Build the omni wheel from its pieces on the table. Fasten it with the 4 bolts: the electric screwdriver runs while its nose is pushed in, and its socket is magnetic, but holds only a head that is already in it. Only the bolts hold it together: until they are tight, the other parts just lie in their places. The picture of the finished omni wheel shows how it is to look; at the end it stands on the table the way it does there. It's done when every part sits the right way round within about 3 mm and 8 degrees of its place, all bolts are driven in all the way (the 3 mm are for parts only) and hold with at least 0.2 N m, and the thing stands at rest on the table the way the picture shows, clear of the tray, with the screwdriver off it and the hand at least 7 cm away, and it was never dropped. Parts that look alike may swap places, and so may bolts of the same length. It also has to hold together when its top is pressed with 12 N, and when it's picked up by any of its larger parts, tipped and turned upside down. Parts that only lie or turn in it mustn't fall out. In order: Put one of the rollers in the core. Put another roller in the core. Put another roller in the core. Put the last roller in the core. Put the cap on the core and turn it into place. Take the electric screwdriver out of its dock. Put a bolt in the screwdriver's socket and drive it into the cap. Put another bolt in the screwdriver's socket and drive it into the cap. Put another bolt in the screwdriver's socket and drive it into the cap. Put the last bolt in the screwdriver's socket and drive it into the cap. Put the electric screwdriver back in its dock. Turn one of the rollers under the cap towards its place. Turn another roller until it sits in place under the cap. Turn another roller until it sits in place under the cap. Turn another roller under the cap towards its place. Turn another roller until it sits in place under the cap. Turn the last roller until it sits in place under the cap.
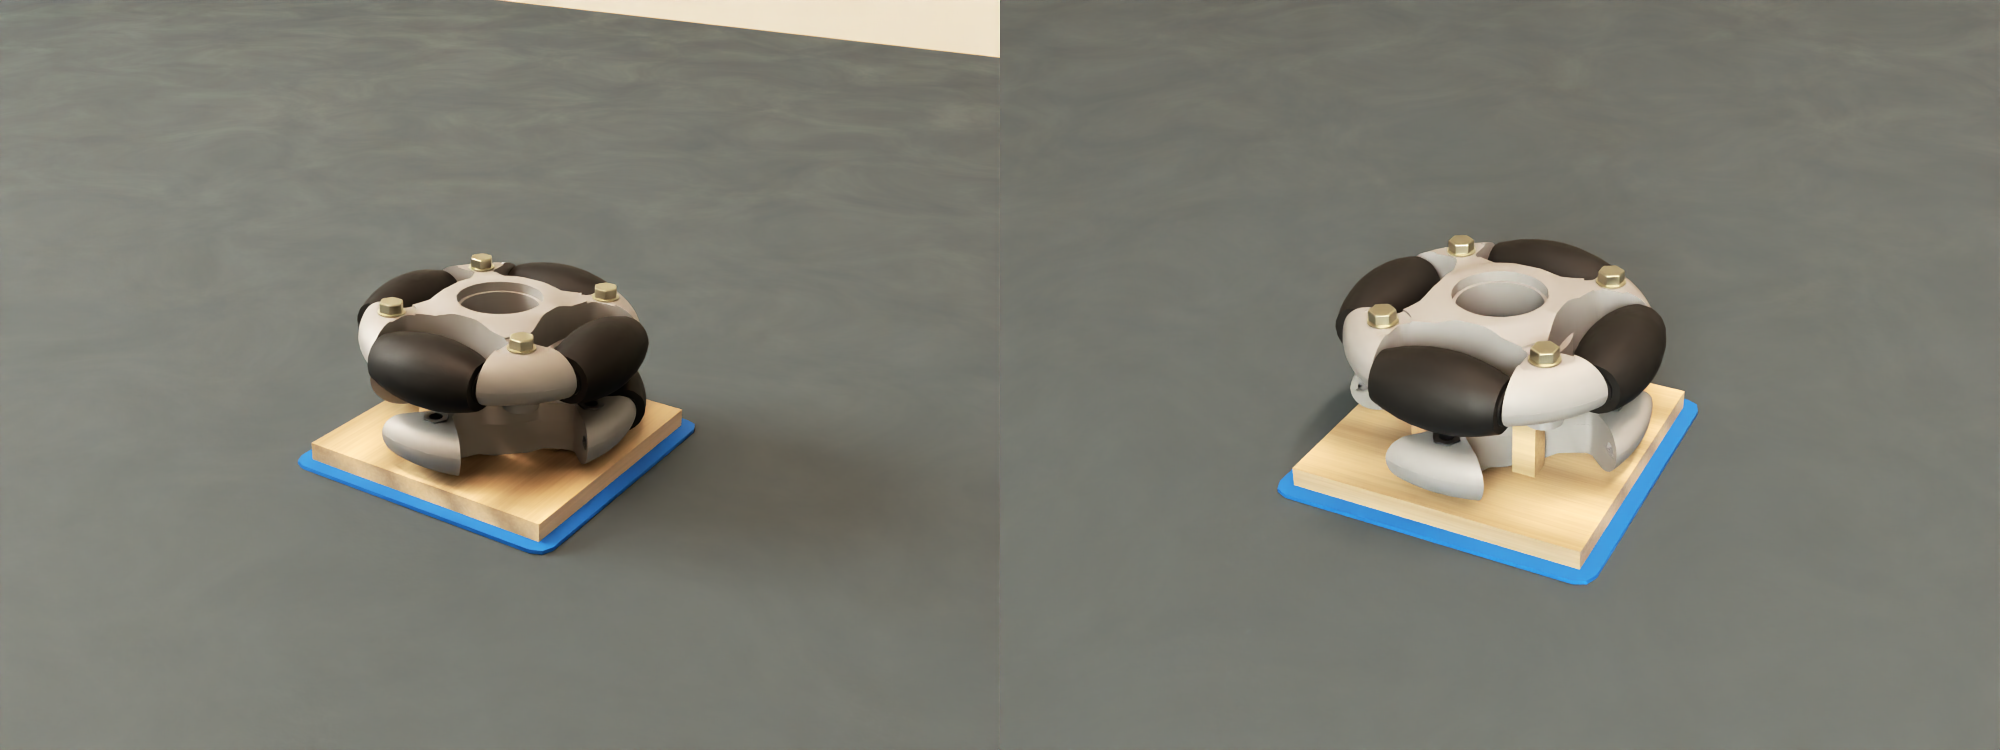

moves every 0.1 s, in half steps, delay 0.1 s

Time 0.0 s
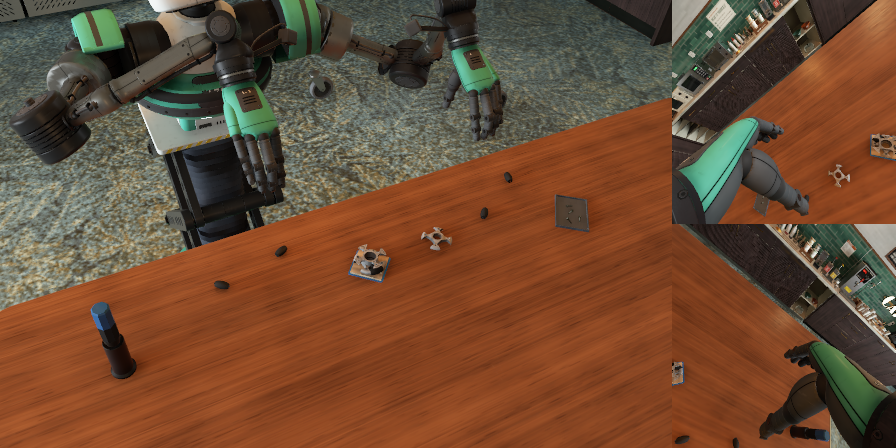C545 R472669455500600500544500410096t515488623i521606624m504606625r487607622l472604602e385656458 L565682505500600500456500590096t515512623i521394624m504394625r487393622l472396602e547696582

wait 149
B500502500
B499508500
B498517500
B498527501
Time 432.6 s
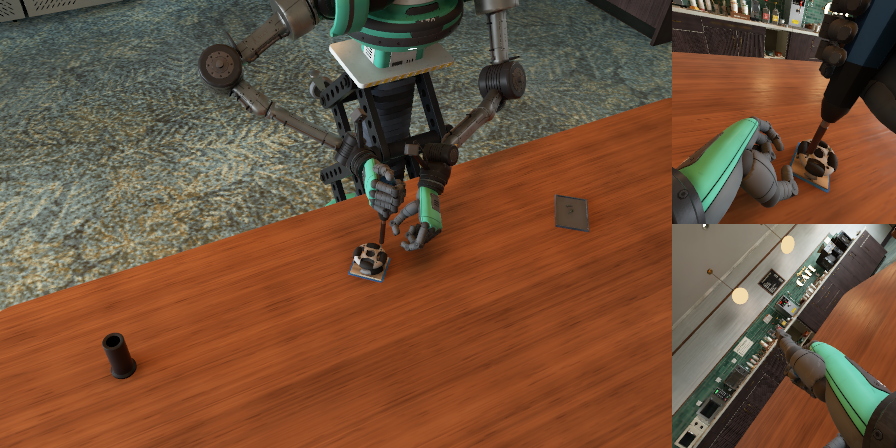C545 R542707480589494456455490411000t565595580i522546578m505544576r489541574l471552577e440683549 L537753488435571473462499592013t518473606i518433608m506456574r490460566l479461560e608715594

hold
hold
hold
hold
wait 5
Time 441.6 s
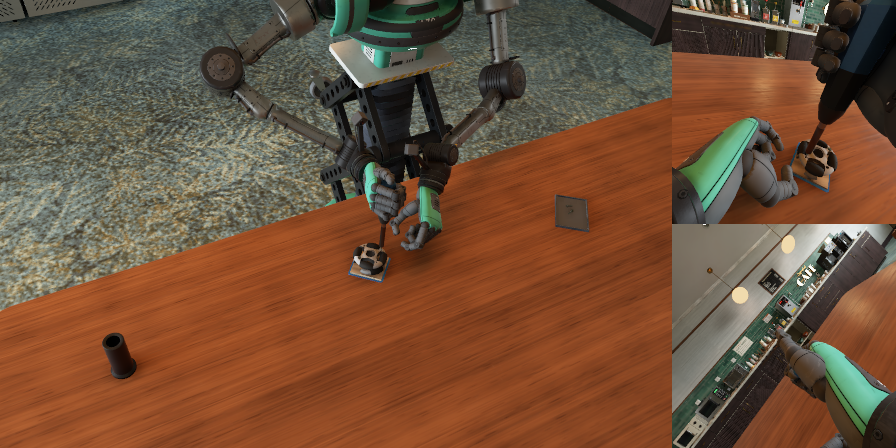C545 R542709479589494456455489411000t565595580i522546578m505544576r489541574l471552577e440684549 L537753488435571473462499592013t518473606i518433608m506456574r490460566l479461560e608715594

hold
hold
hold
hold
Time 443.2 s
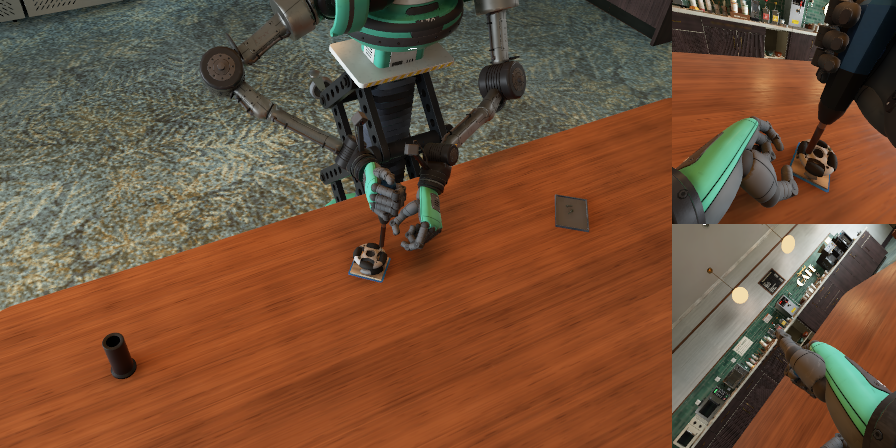C545 R542709479589494456455489411000t565595580i522546578m505544576r489541574l471552577e440684549 L537753488435571473462499592013t518473606i518433608m506456574r490460566l479461560e608715594

hold
hold
hold
hold
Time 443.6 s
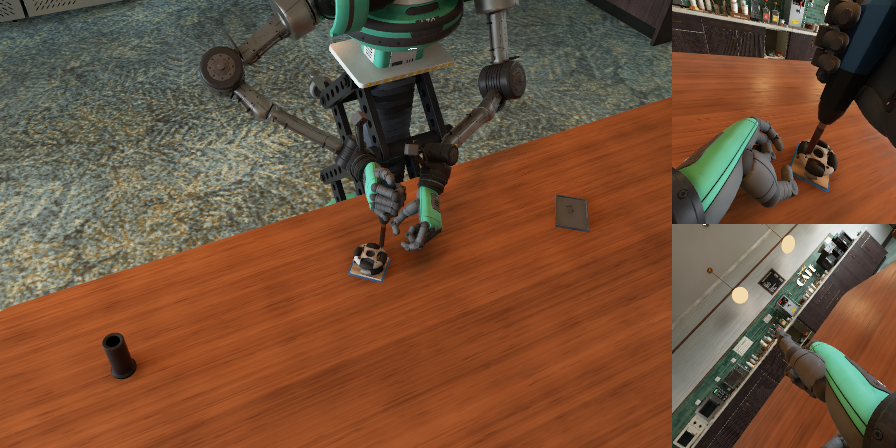C545 R542709479589494456455489411000t565595580i522546578m505544576r489541574l471552577e440684549 L537753488435571473462499592013t518473606i518433608m506456574r490460566l479461560e608715594

R500500500
R498496500
R498494502
R501494504
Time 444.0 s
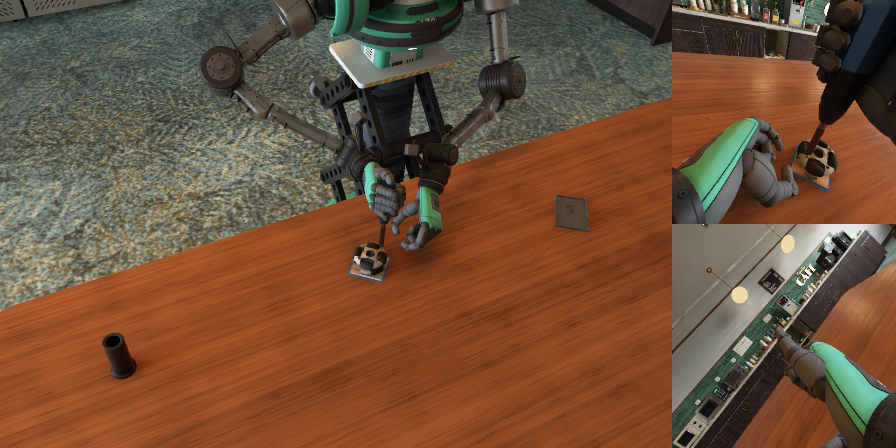C545 R542708479589494456455490411000t565595580i522546578m505544576r489541574l471552577e440684549 L537753488435571473462499592013t518473606i518433608m506456574r490460566l479461560e608715594

R503498506
hold
R502502502
R502504500
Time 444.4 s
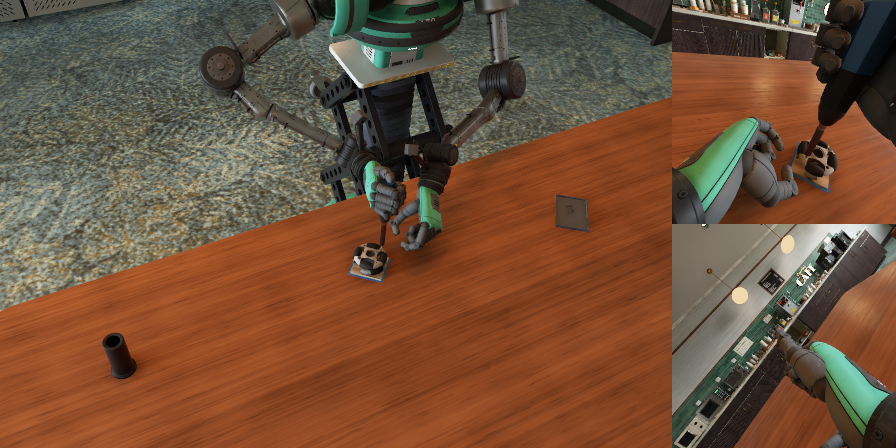C545 R543709479589494456455490411000t565595580i522546578m505544576r489541574l471552577e440684549 L537753488435571473462499592013t518473606i518433608m506456574r490460566l479461560e608715594

hold
hold
hold
hold
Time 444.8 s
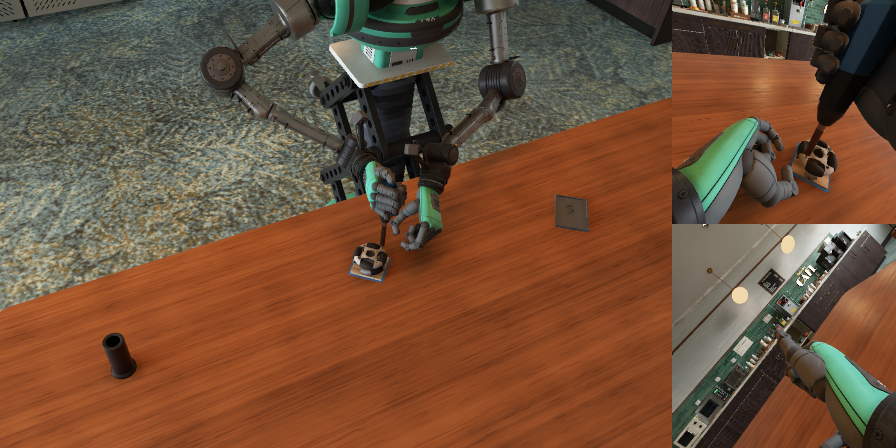C545 R543709479589494456455490411000t565595580i522546578m505544576r489541574l471552577e440684549 L537753488435571473462499592013t518473606i518433608m506456574r490460566l479461560e608715594

L500500500
hold
hold
hold
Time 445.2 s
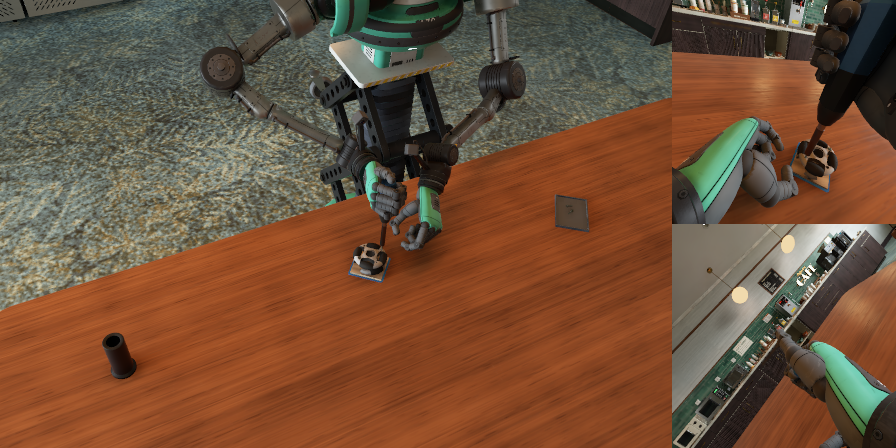C545 R543709479589494456455490411000t565595580i522546578m505544576r489541574l471552577e440684549 L537753488435571473462499592013t518473606i518433608m506456574r490460566l479461560e608715594

hold
hold
hold
hold
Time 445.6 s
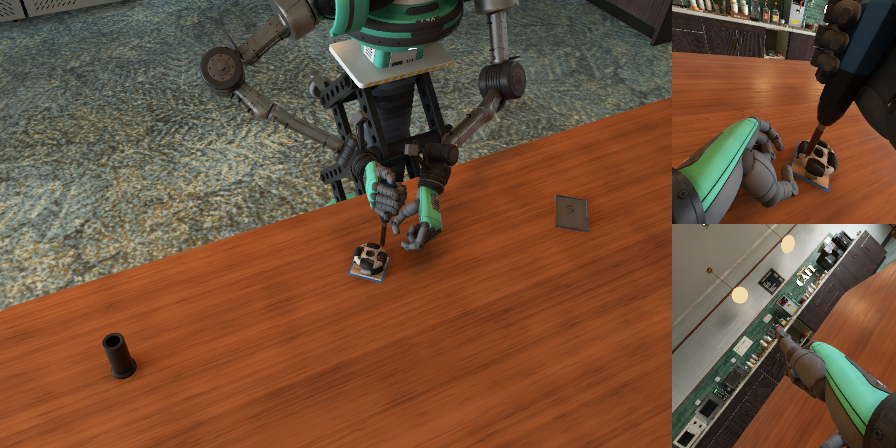C545 R543709479589494456455490411000t565595580i522546578m505544576r489541574l471552577e440684549 L537753488435571473462499592013t518473606i518433608m506456574r490460566l479461560e608715594

hold
hold
hold
hold
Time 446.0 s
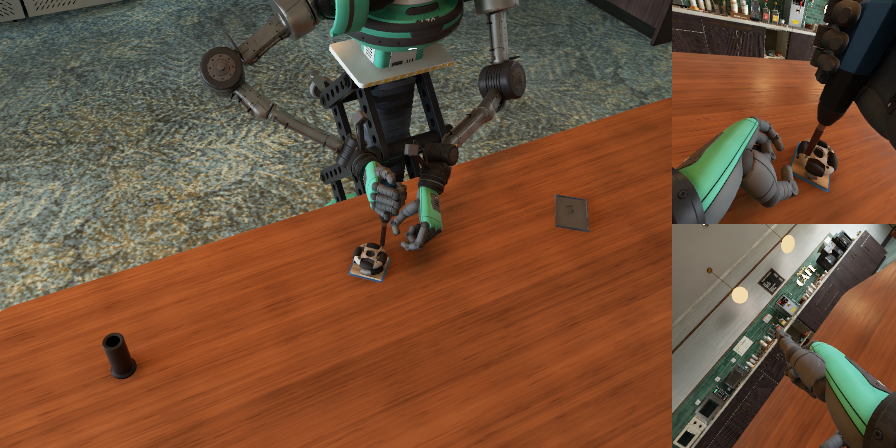C545 R543709479589494456455490411000t565595580i522546578m505544576r489541574l471552577e440684549 L538753488435571473462499592013t518473606i518433608m506456574r490460566l479461560e608715594

hold
hold
hold
hold
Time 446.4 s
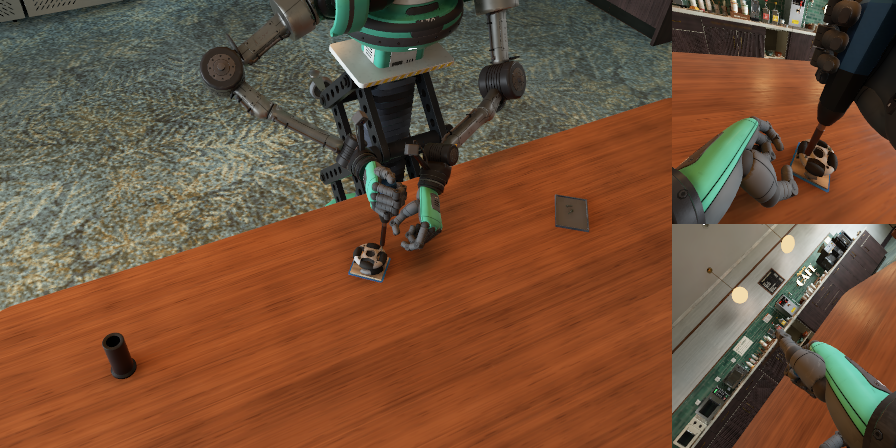C545 R543709479589494456455490411000t565595580i522546578m505544576r489541574l471552577e440684549 L538753488435571473462499592013t518473606i518433608m506456574r490460566l479461560e608715594

hold
hold
hold
hold
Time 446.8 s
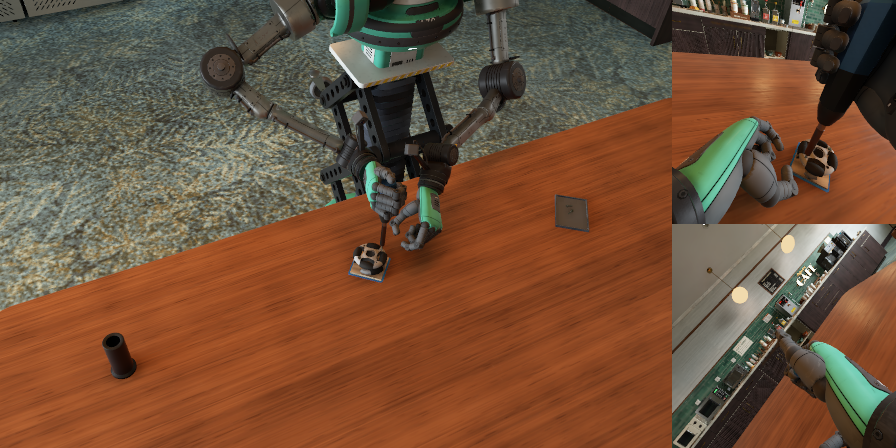C545 R543709479589494456455490411000t565595580i522546578m505544576r489541574l471552577e440684549 L537753488435571473462499592013t518473606i518433608m506456574r490460566l479461560e608715594

hold
hold
hold
hold
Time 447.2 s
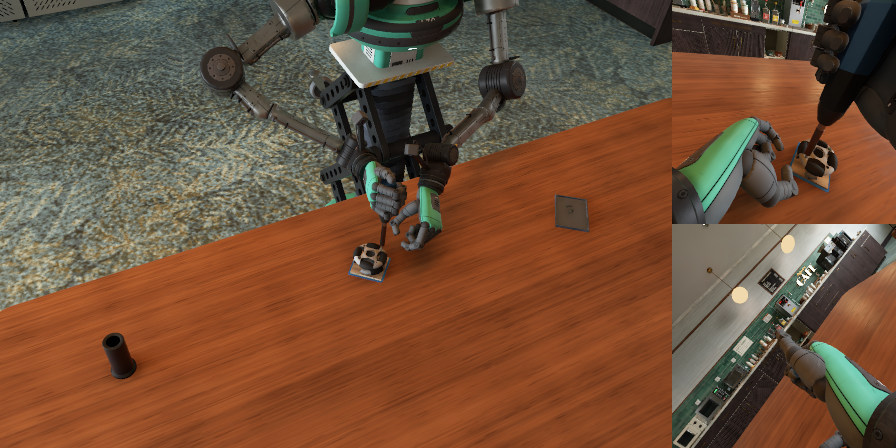C545 R543709479589494456455490411000t565595580i522546578m505544576r489541574l471552577e440684549 L537753488435571473462499592013t518473606i518433608m506456574r490460566l479461560e608715594

hold
hold
hold
hold
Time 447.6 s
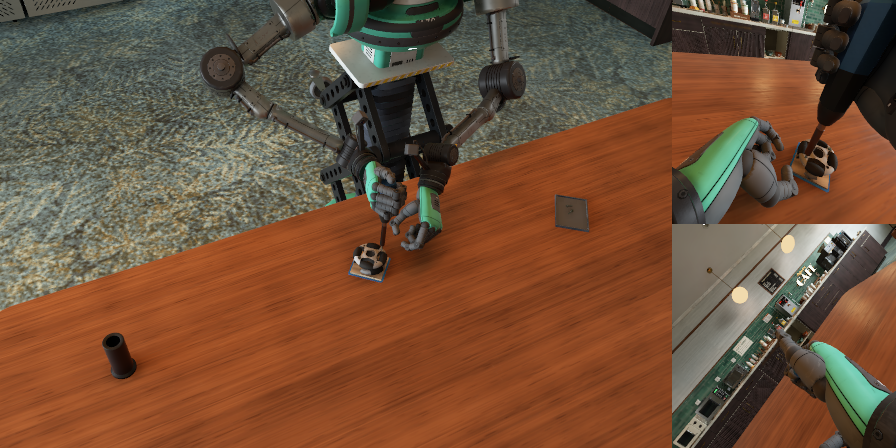C545 R543709479589494456455490411000t565595580i522546578m505544576r489541574l471552577e440684549 L537753488435571473462499592013t518473606i518433608m506456574r490460566l479461560e608715594

hold
hold
hold
hold
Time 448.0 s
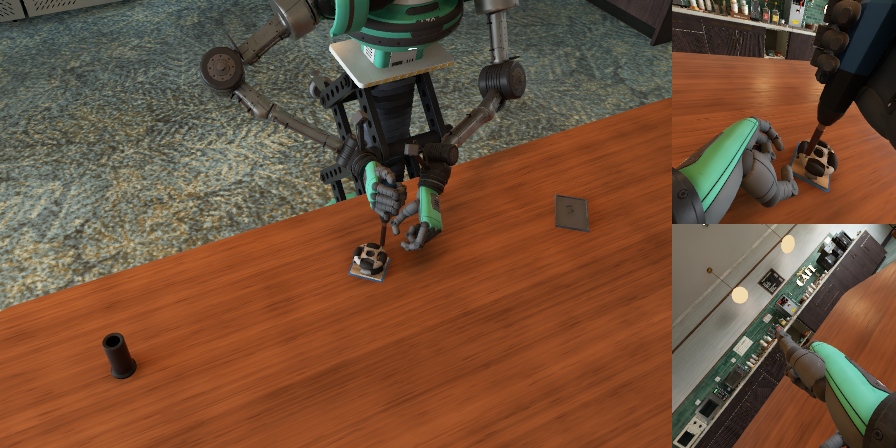C545 R543709479589494456455490411000t565595580i522546578m505544576r489541574l471552577e440684549 L537753488435571473462499592013t518473606i518433608m506456574r490460566l479461560e608715594

hold
hold
hold
hold
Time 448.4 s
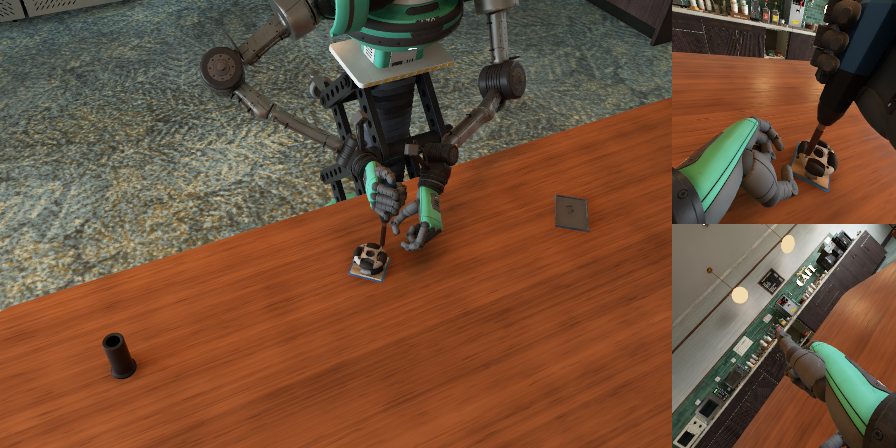C545 R543709479589494456455490411000t565595580i522546578m505544576r489541574l471552577e440684549 L537753488435571473462499592013t518473606i518433608m506456574r490460566l479461560e608715594

hold
hold
hold
hold
